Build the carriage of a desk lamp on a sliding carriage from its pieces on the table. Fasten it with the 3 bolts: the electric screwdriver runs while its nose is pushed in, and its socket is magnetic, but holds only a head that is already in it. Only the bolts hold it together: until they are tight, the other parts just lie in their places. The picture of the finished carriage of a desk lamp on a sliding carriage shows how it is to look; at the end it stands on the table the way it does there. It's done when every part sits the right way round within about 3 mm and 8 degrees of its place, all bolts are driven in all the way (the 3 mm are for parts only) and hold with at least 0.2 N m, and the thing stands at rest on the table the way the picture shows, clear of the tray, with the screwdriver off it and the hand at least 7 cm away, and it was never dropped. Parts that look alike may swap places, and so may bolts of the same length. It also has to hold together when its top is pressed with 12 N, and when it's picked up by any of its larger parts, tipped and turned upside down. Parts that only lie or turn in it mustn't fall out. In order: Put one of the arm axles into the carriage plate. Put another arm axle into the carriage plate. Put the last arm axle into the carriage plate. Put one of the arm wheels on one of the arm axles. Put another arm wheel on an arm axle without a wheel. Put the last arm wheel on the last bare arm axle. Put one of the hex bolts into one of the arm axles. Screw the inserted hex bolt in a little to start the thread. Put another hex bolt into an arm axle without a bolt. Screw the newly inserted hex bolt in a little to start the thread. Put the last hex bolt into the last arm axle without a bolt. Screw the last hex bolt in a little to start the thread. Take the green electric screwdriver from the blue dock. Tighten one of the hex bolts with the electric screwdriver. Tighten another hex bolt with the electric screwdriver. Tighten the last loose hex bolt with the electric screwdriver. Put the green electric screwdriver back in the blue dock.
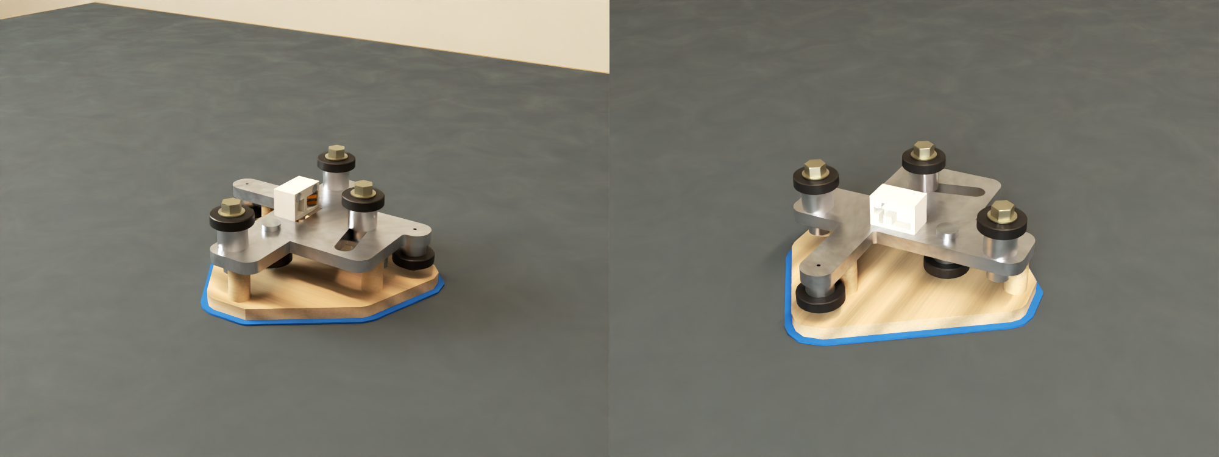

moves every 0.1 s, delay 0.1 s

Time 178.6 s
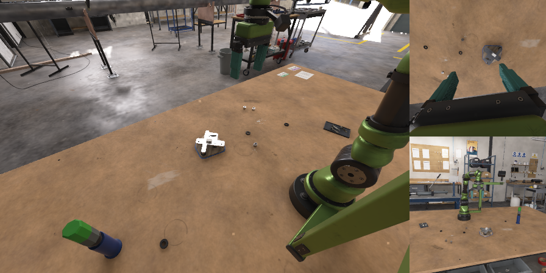C544 R535548376500600500420500439094e590504322

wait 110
R502502505501503501500
R505505513502506502493
R509514523504511502500
R511526530505515503500
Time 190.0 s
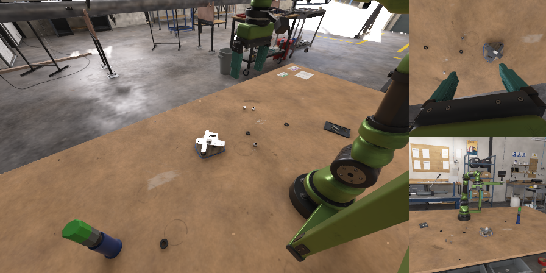C544 R536549380498600502417500444094e590504322

R512533533506517503493
R513536534507517503500
R513537535508517503493
R514537535508518502500
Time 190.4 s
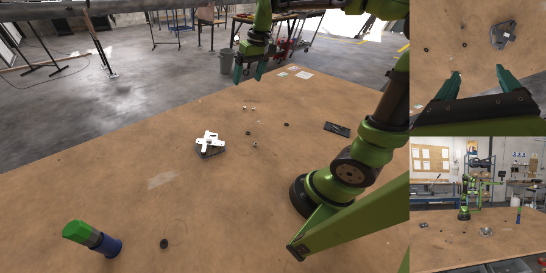C544 R541564394495599512406500467075e590504324

R514536535507518501493
R513536535507517501500
R513535535508517501493
R513535536508517500500
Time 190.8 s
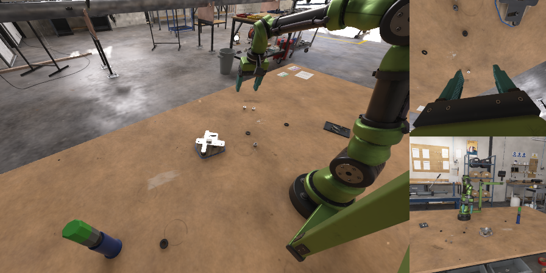C544 R547579409498597523400500492061e588505330

R513535535508517500493
R513535535508517499500
R513536535508517498493
R513536536508517498500
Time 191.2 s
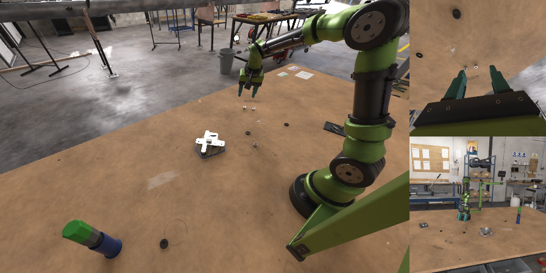C544 R552595424506594533402500518047e582510339

R513535536507517498493
R512534535507517497500
R512535534507516497496
R511535533507515497500
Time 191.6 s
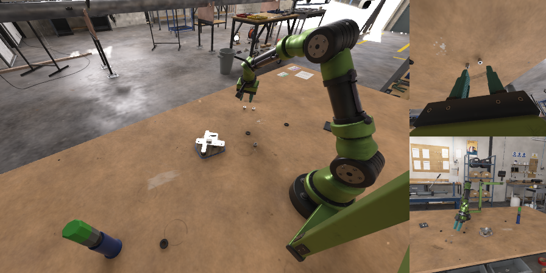C544 R558610439519590539410500543035e572520351

R508530526505512497500
R505523516503507498500
R502513508502503499500
R501505503
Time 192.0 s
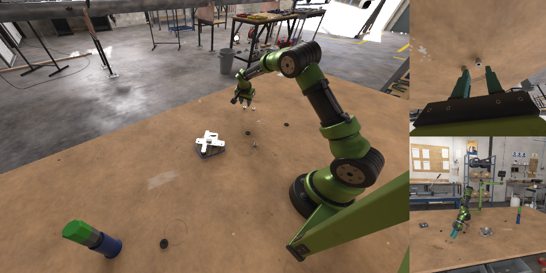C544 R561622449528587541417500556035e564532360

hold
hold
hold
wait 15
R500505502
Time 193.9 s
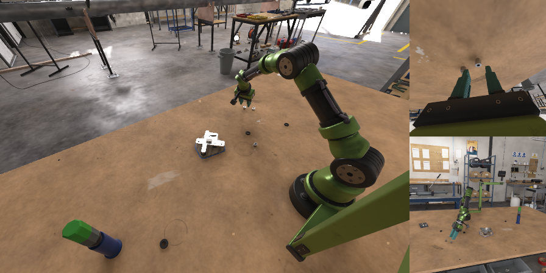C544 R561623449528587541417500556035e563533361

R500513504
R500517504
R500515502
R500512500
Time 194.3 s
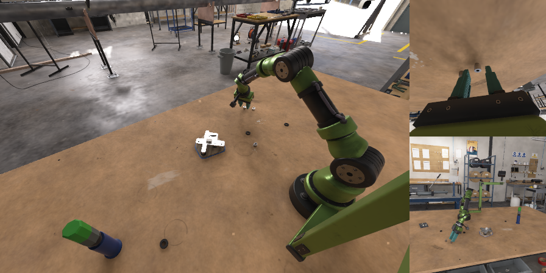C544 R561628451528587541417500556035e562536363

R500511500
R499508500
hold
hold
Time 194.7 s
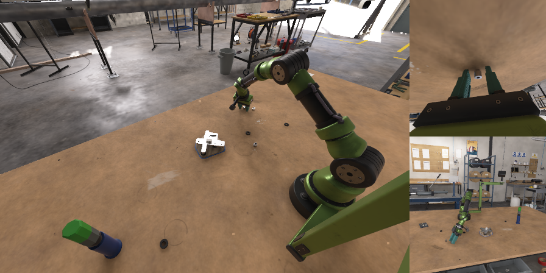C544 R561632451528587541417500556035e561538364

R500500500500500500493
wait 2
R500500500500500500504
R500500500500500500493
hold
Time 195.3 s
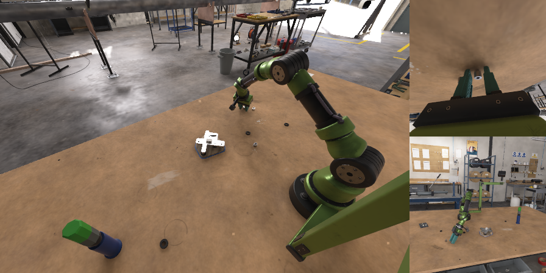C544 R561632451528587541417500556028e561539364

hold
hold
hold
R500500500500500500493
hold
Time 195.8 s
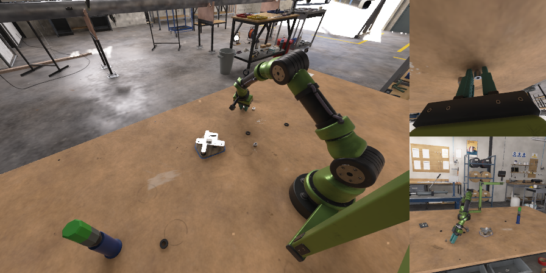C544 R561632451528587541417500556016e561539364

R500500500500500500494
hold
R500500500500500500494
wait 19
R500500499
R498494497497501503500
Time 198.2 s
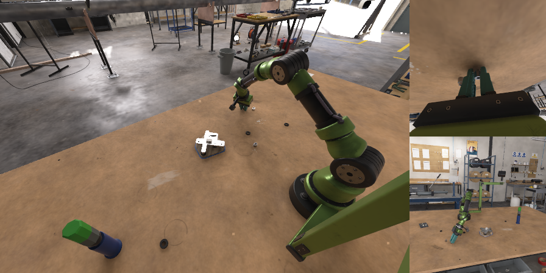C544 R561632451528587541417500556015e561539364

R495486493492502506500
R491485486484504512500
R487489479476505517500
R484494475473506521500
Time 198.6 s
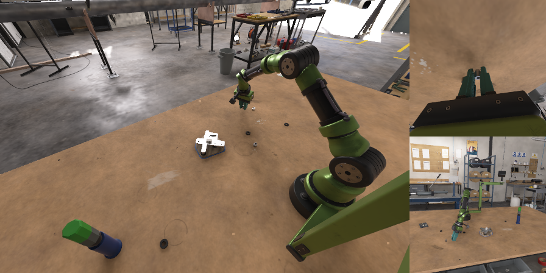C544 R558627446518595525420500560015e567535366

R482497474472506523500
R482499474472506525500
R482500474473507525500
R482500474473507525500
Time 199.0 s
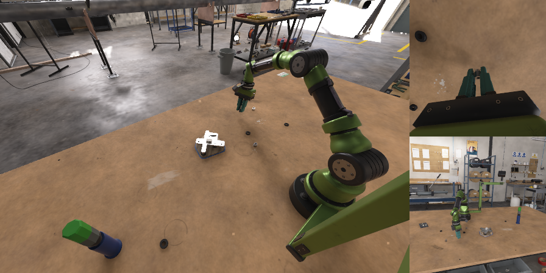C544 R551626435485598484426500567015e579539374

R483499474474506526500
R483499474475506527500
R483501475476506527500
R486506479480506523500
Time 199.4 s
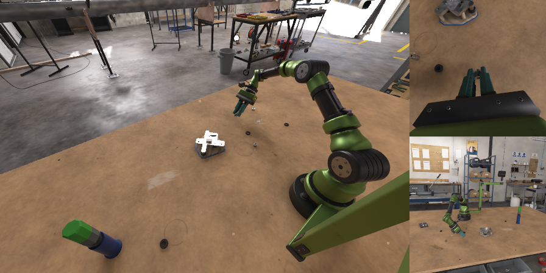C544 R544625424449573454432499574015e590548382

R490512484485505518500
R494514491491502510500
R498512497
R500507500
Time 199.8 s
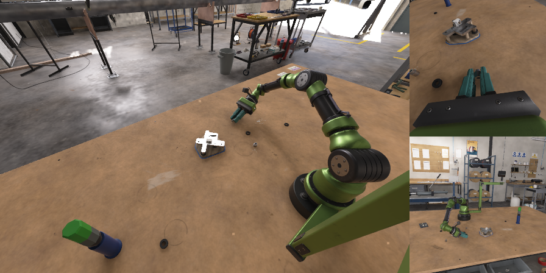C544 R540630418433550445436500577015e596559386

R500504500500500500500
R500501500
hold
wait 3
R500501500500500500516
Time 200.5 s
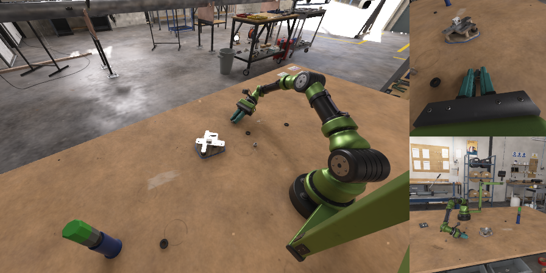C544 R540631418433550445436500577015e596560387

hold
hold
hold
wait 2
R500500499501500498500
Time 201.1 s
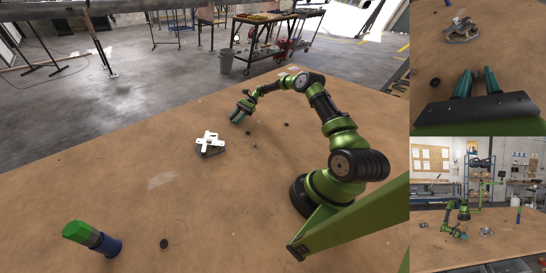C544 R540631418433550445436500577031e596561387

R500497499505500494500
R500494500509500490500
R499494500510500487500
R499496500511500486500
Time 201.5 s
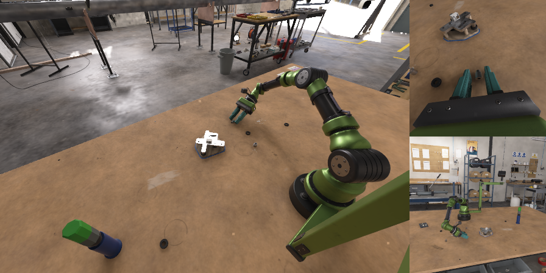C544 R540630418437559449436499577031e594554385

R499497499512500486500
R499498499512500485500
R499498500511500485500e486477484
R499498500511500486500
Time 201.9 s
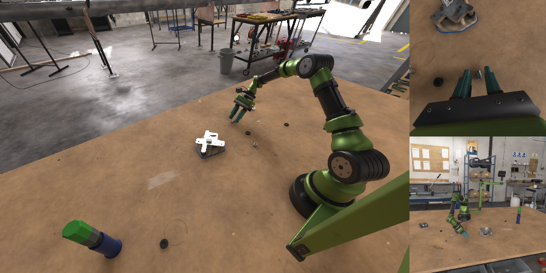C544 R539629418452578461436500577031e587542378

R500499500512500485500
R500499499513500483500
R499499499516500479500
R499500500519500476500
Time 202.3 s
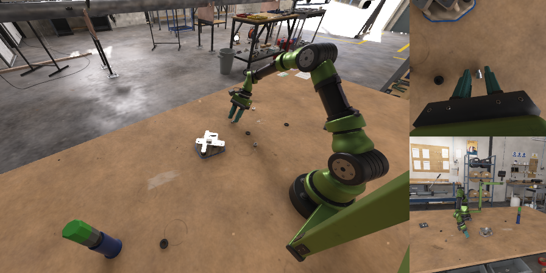C544 R539628418472593476436500577031e580533370

R500500500521500474500
R500499500521500474500
R499499500517500479500
R500499500511500486500
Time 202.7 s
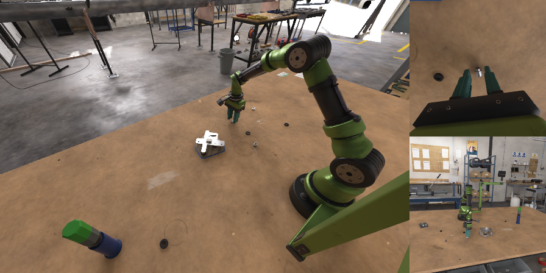C544 R539628417507600506437500577031e564528356

R501500500505500493500
hold
hold
hold
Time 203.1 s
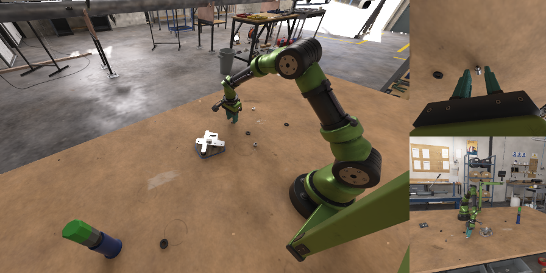C544 R539628417520597516437500577031e558529351

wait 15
R500501501
R500506501
R501511501
R501512500
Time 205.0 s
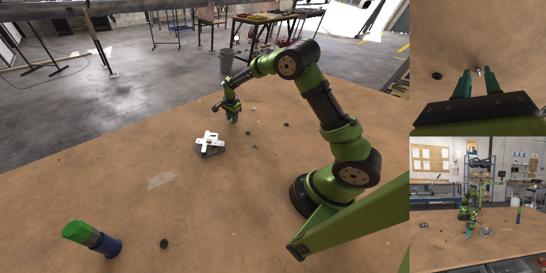C544 R539630418520597516437500577031e557529352

R500509500
R500505500
R500502500
hold
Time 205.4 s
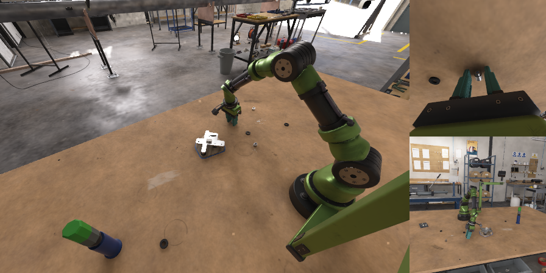C544 R539633418520597516437500577031e556531353

R500500500501500500493
hold
hold
R500500500500500500493
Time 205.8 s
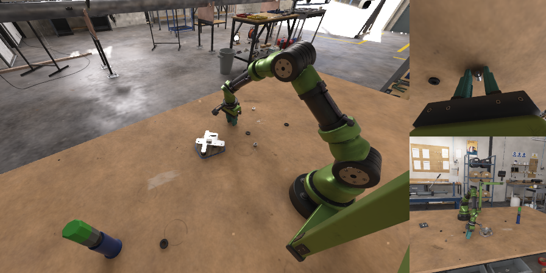C544 R539633418520597517437500577024e556531353

R500500500500500500493
R500500500500500500493
R500500500500500500493
hold
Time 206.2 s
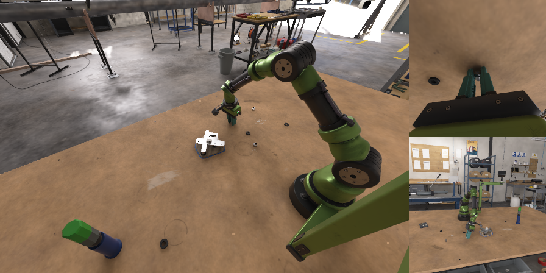C544 R539633418520597517437500577016e556531353

hold
R500500499500500500494
hold
R500500500
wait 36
R499496498499501501500
R499487495497501503500
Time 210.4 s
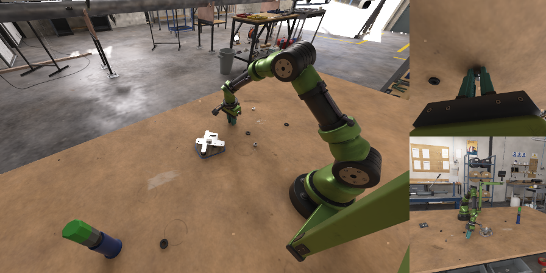C544 R539633418520597517437500577016e556531352

R497480486493501508500
R494479472487502517500
R492481461483503523500
R492484457481504526500
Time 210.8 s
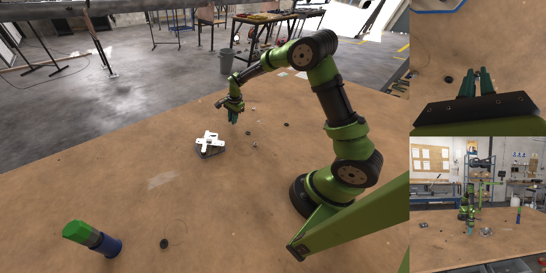C544 R538625409503600503439499579016e564524352

R492486456480504527500
R492487456480504527500
R493487457481503527500
R493487457482503528500
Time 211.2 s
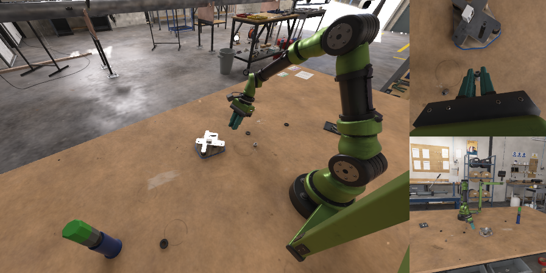C544 R535619390465590476444500583016e581516352

R494488457482504528500
R494488457482504529500
R494490458482503529500
R494492459483503528500
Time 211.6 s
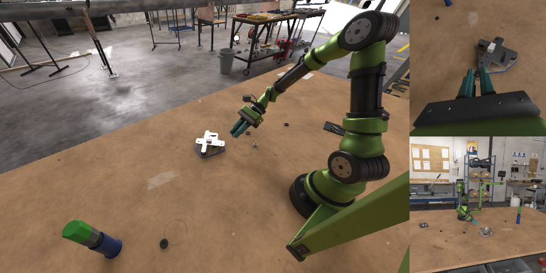C544 R532614372431560459448499586016e592516355

R495495465486503524500
R497501476491503517500
R498504487495501510500
R499503495498500504500
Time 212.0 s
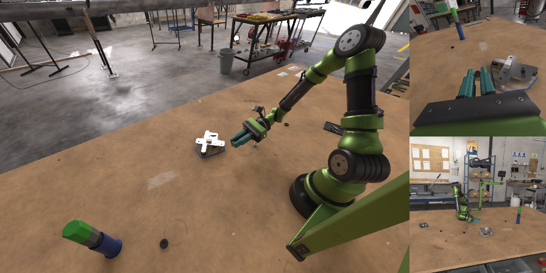C544 R531613359416528454452500588016e600523365

hold
hold
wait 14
R497500503
R490500511
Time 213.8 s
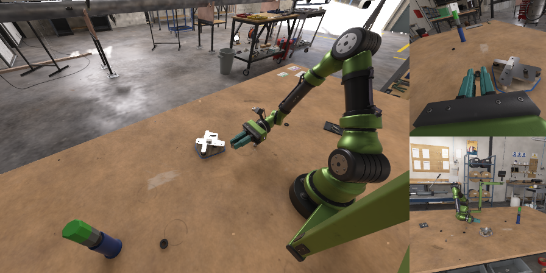C544 R530613358415526454452500588016e601526367

R483502521
R477504528
R478508527
R487513516
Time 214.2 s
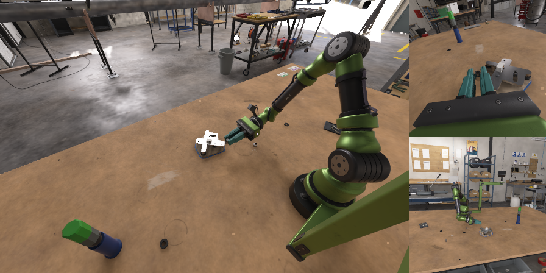C544 R524614366416526453451500587016e597529370

R496515506
R500512501
R500509500
R500508500
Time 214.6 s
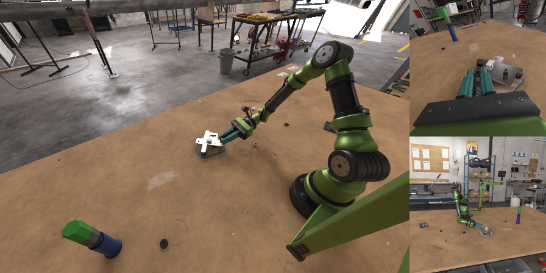C544 R520619370415526454452500588016e595535374

R500506500
hold
hold
hold
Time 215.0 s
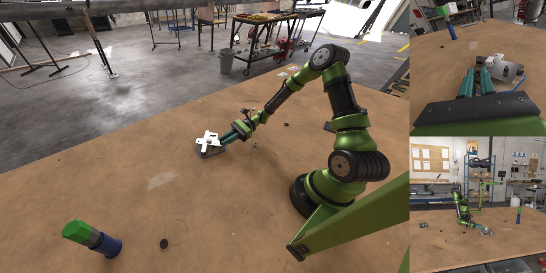C544 R520622370415526454452500588016e594537376

hold
hold
hold
R500500500500500500515
R500500500500500500512
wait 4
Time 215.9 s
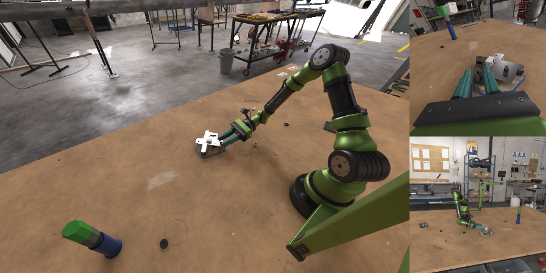C544 R520622370415526454452500588028e594537376

hold
R500495499500500499500
R500488499501500497500
R499484500504500494500
R499485500506500490500
R499488499506500489500
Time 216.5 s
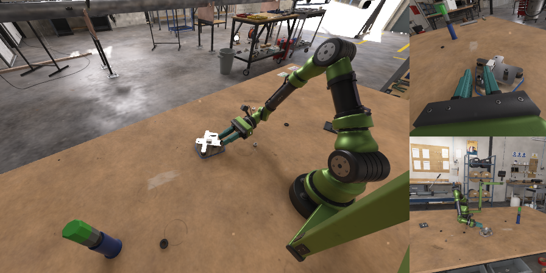C544 R520618370417531454452500588028e593531371

R499492499505500490500
R499495500503500494500
hold
hold
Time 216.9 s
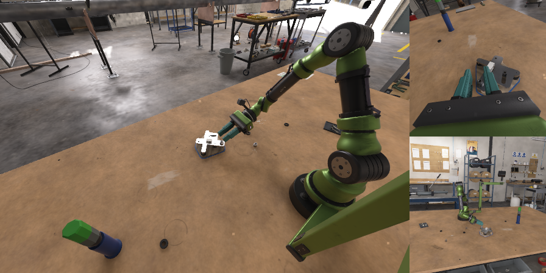C544 R520614370422545457452500588028e590522362

hold
hold
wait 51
R504499500500501498500
R511496501502502496500
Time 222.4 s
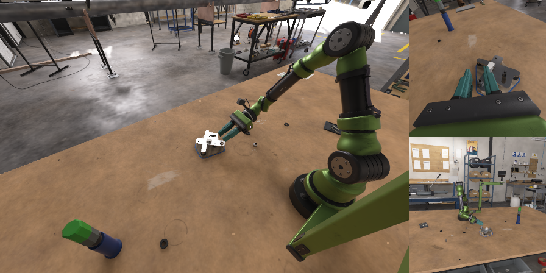C544 R520614370422546457452500588028e590522362

R523496503504505492508
R537502505506508486500
R547508506508510482500
R550510506508511480500
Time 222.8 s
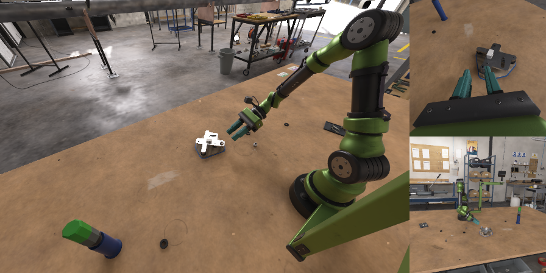C544 R532614372427560468460500592036e592515354

R551511507507511479500
R550513507506511479500
R543514505504510482500
R529515503502506488500
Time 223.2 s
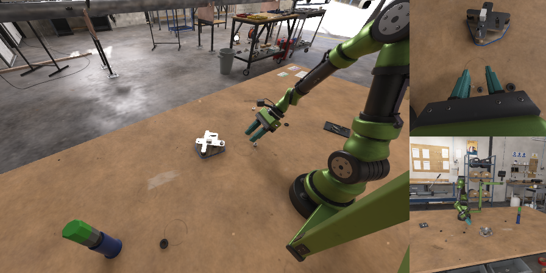C544 R553619375444582487476500597036e595508340

R516512502501503493500
R506507501
hold
hold
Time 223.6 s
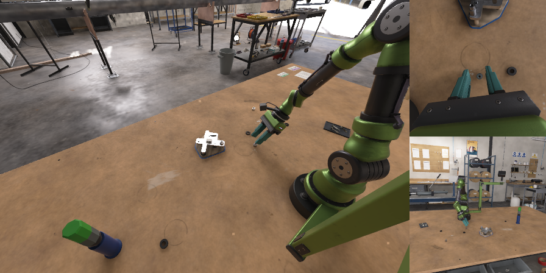C544 R559623375451586490481500598036e595508339

hold
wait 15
R501505500
R501513500
R501516499
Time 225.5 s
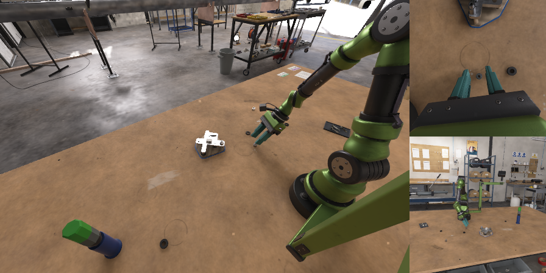C544 R559624376451587490480500598036e595508340

R501514499
R500512500
R500512500
R500508500
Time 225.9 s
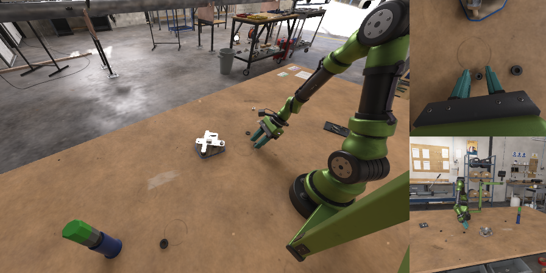C544 R560630375451587490480500598036e595511346

hold
hold
R500500500500500500493
hold
hold
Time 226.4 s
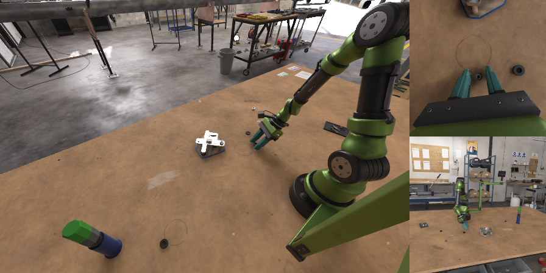C544 R560632375451587490480500598034e594512348

R500500500500500500493
hold
R500500500500500500493
hold
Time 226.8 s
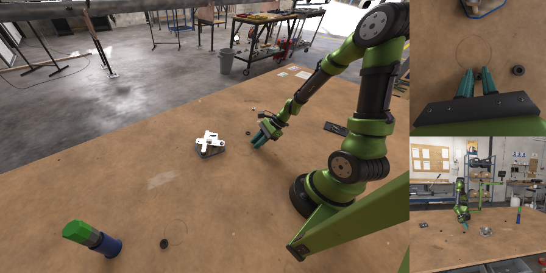C544 R560632375451587490480500598016e594512348

R500500500500500500494
hold
R500499500500500500494
hold
R500500500
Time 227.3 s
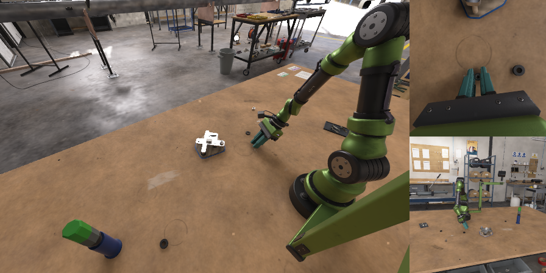C544 R560632375451587490480500598016e595512348

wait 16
R499499501
R497492502
R492483503500499500500
R479480506500495500500
